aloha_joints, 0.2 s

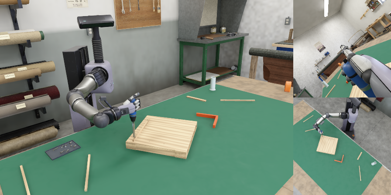R joints 110 101 68 61 6 -84 -3, 375 -496 241, 16 98 13, 98 -17 5, 0, tips 58 79 66, 18 42 78, 4 37 75, -10 39 73. Torso joints 632. Base. Camera 579 -1522 654, -13 92 -37, 99 12 -4
[1.916, 1.769, 1.183, 1.060, 0.111, -1.465, -0.056, 0.00, 0.058, 0.079, 0.066, 0.018, 0.042, 0.078, 0.004, 0.037, 0.075, -0.010, 0.039, 0.073, 0.632, 0.000, 0.000, 0.000]

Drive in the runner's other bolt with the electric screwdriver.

[1.877, 1.768, 1.235, 1.061, 0.099, -1.462, -0.044, 0.00, 0.054, 0.080, 0.067, 0.018, 0.040, 0.072, 0.004, 0.036, 0.068, -0.010, 0.038, 0.069, 0.643, 0.000, 0.000, 0.000]
